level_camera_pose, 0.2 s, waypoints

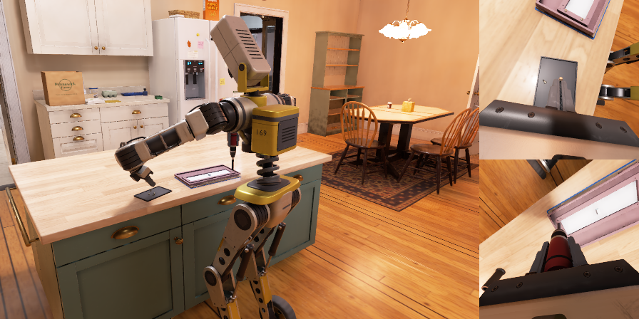R -26 444 1701, 0 100 0, -94 -1 -35, 35. L -393 566 1414, 39 79 47, 77 0 -64, 2. Base. Camera 620, 1 30 95, 100 -2 0
R494611675500600500406499465035 L402641603539579547577500436002 B500500500

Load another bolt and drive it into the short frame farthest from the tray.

R493605675500600500406500465000 L402641603539579547577500436000
